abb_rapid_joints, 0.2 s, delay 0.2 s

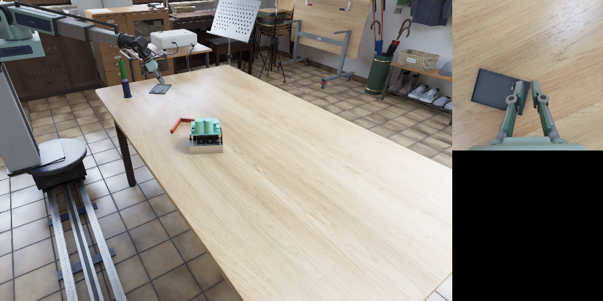R joints 45 81 159 159 11 -58 -27, 684 -574 839, 38 -16 -91, -37 -93 0, 15. Torso joints 680. Base. Camera 148 -2153 1428, 44 71 -55, 85 -52 1
MoveAbsJ [44.5,80.8,158.7,158.5,10.6,-58.5,-26.7], vmax, fine, tool0;
g_MoveTo 15.4;
Set_torso [680.0];
Set_base [0.0,0.0,0.0];

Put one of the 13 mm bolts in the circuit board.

MoveAbsJ [40.7,77.3,145.5,145.4,4.4,-49.7,-9.5], vmax, fine, tool0;
